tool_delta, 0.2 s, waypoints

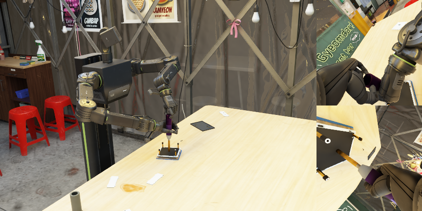R 63 703 1671, 93 31 -17, 13 14 98, 0, tips 12 40 101, 18 43 103, 4 38 101, -10 41 103, -23 39 90. L 29 620 1676, 0 100 0, -43 0 90, 16, tips 15 -18 91, 14 -57 92, 5 -38 53, -8 -36 47, -18 -35 43. Base. Camera 837, -1 31 95, 100 5 0

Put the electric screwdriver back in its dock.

R498500500500500500501t509526484i498477485m500498499r500501500l500499501 L500500502500500500485t500477488i506525483m500500500r500500500l500500500 B500500500
